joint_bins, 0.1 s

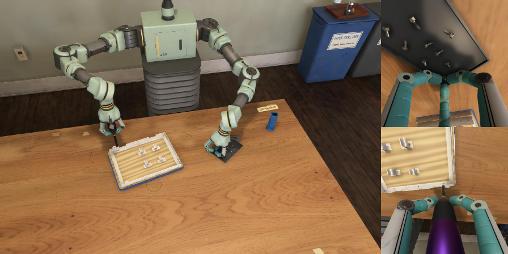R joints 107 53 -107 96 -114 104 -59, 505 -341 167, -1 -3 -100, -39 -92 3, 24, tips 0 -22 144, 17 9 144, -17 9 144. L joints 75 25 -86 67 -118 91 34, 593 132 4, -3 -21 -98, 93 34 -11, 12, tips 0 14 132, 12 -7 132, -12 -7 132. Torso joints 300. Base. Camera 1464 -190 1165, -67 15 -73, 20 98 2

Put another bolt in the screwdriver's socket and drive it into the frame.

128 128 128 128 128 128 128 17 128 128 128 128 128 128 128 128 128 128 128 128 128 128 128 128 11 128 127 127 127 128 127 129 128 128 128 128 128 128
